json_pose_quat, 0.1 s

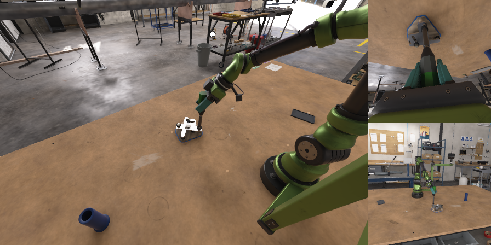R 386 119 187, 38 42 -83, -74 67 0, 38. Camera 46 452 550, 57 -42 -70, -59 -80 0
{"arm": {"position": [0.386, 0.119, 0.187], "rotation": [0.268, -0.386, 0.875, 0.120], "gripper": 0.038}}

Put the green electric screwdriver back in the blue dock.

{"arm": {"position": [0.384, 0.118, 0.190], "rotation": [0.268, -0.386, 0.874, 0.119], "gripper": 0.032}}
